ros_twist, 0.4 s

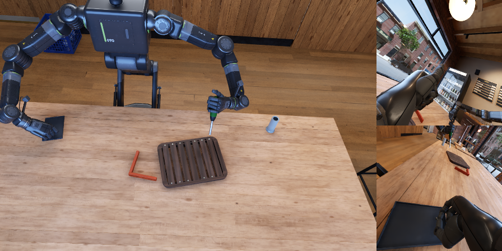R 459 -314 774, -20 3 -98, 18 98 -1, 0, tips 18 40 105, 19 53 106, 7 45 63, -10 43 56, -22 42 51. L 365 432 995, -13 -99 6, -84 8 -53, 0, tips 65 -95 79, 22 -33 65, 5 -30 62, -11 -27 56, -27 -39 72. Base. Camera 1212 330 1881, -61 3 -79, -2 100 6

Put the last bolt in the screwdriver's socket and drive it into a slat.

right_twist: {linear: {x: 0.000, y: 0.000, z: 0.000}, angular: {x: 0.00, y: 0.00, z: 0.00}}
right_gripper: {position: 0.000}
right_thumb: {thumb_x: 0.000, thumb_y: 0.000, thumb_z: 0.003}
right_index: {index_x: -0.002, index_y: -0.003, index_z: 0.001}
right_middle: {middle_x: 0.000, middle_y: 0.000, middle_z: 0.000}
right_ring: {ring_x: 0.000, ring_y: 0.000, ring_z: 0.000}
right_little: {little_x: 0.000, little_y: 0.000, little_z: 0.000}
left_twist: {linear: {x: 0.000, y: 0.000, z: 0.000}, angular: {x: 0.00, y: 0.00, z: 0.00}}
left_gripper: {position: 0.000}
left_thumb: {thumb_x: 0.000, thumb_y: 0.000, thumb_z: 0.000}
left_index: {index_x: 0.000, index_y: 0.000, index_z: 0.000}
left_middle: {middle_x: 0.000, middle_y: 0.000, middle_z: 0.000}
left_ring: {ring_x: 0.000, ring_y: 0.000, ring_z: 0.000}
left_little: {little_x: 0.000, little_y: 0.000, little_z: 0.000}
cmd_vel: {linear: {x: 0.000, y: 0.000}, angular: {z: 0.000}}
